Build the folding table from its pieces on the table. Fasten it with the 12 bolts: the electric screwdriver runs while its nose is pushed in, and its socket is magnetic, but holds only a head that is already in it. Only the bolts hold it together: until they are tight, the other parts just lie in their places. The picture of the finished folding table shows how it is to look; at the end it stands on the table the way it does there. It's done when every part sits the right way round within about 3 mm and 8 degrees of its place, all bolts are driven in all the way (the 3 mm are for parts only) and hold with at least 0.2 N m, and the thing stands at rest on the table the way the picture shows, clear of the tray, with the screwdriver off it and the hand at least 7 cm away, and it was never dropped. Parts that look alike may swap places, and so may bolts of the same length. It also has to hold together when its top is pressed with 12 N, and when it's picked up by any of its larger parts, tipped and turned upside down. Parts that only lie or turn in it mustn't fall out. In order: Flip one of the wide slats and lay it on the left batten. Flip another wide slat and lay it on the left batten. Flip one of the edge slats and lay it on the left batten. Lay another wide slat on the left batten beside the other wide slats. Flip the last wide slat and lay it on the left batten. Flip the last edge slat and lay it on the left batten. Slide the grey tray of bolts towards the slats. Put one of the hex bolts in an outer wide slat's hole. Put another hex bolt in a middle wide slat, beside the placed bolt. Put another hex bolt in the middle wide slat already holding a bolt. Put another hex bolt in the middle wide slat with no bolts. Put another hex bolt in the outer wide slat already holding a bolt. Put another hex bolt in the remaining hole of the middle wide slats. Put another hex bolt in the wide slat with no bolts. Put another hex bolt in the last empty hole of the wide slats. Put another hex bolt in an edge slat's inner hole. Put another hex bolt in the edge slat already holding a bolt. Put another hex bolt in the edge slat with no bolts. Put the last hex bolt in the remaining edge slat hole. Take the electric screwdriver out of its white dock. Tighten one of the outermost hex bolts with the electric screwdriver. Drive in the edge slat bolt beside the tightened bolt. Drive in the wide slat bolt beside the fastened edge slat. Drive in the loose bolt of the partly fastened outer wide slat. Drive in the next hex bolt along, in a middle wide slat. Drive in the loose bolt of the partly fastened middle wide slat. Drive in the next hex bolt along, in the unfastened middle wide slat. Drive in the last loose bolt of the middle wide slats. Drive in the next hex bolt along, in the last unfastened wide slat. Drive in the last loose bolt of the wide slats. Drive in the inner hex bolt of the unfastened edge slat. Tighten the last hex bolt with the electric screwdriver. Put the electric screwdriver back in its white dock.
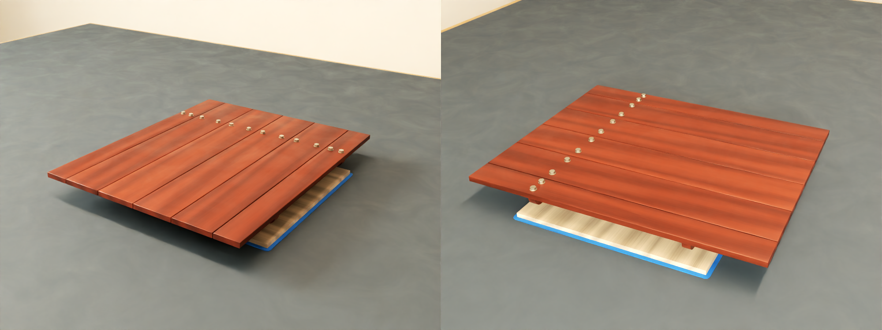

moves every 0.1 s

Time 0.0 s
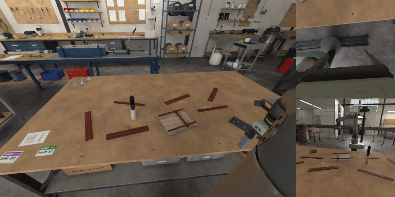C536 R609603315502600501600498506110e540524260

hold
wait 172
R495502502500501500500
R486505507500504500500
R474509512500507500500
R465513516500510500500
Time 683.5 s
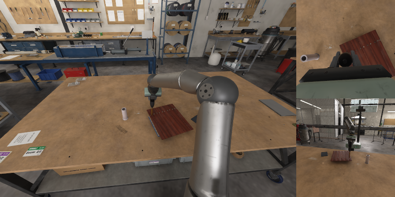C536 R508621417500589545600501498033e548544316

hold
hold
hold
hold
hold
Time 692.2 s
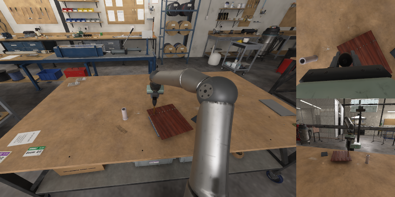C536 R512619420502591542600500494033e549545317

R500501500
hold
R500501500
hold
R501500499
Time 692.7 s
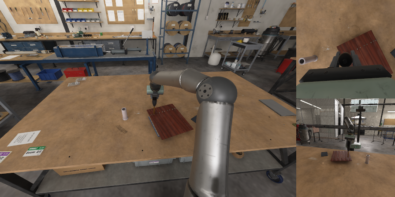C536 R512620420502591542600500494033e549545318

R501501499
R501502500
R500504500
R500505500
R500506500
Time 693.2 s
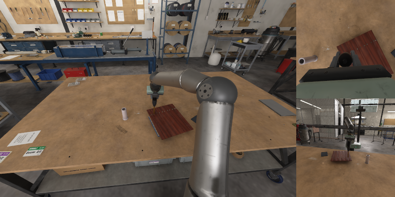C536 R512620420502591542600500494033e549545318

R501506500
R501506500
hold
hold
hold
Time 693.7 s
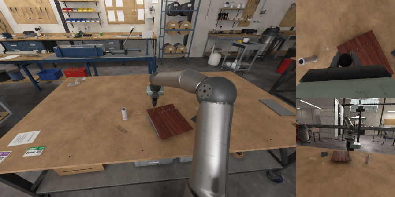C536 R512621420502590543600500494033e549545318

hold
hold
hold
R501505499
hold
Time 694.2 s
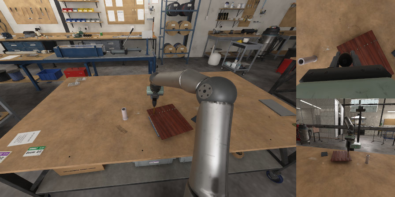C536 R512621420502590543600500494033e549545318

hold
hold
R500505500
hold
hold
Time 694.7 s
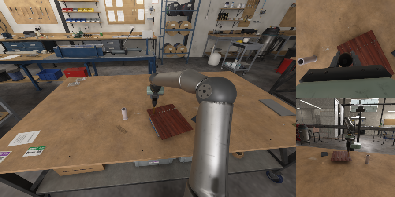C536 R512621420502590543600500494033e548545318

hold
hold
hold
R501505499
hold
